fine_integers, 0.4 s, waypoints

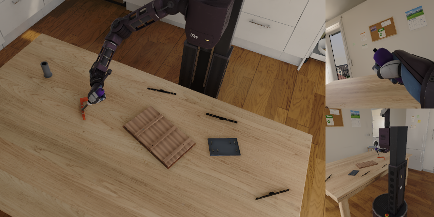R 526 -294 168, 45 85 -29, 81 -24 53, 0, tips 30 53 87, 16 29 64, 5 26 62, -7 23 59, -18 26 51. Base. Camera 1189 255 1208, -58 -22 -79, -42 90 6
52576,-29445,16795,-15472,-17185,-16606,0,3015,5252,8691,1634,2887,6439,458,2641,6238,-721,2294,5901,-1838,2571,5089,0,0,0

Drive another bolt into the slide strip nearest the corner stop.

56879,-36262,20795,-16603,-10700,-19557,0,2854,6221,8038,1666,3791,4246,464,3749,4553,-744,3501,4220,-1828,3481,4020,-5,34,4
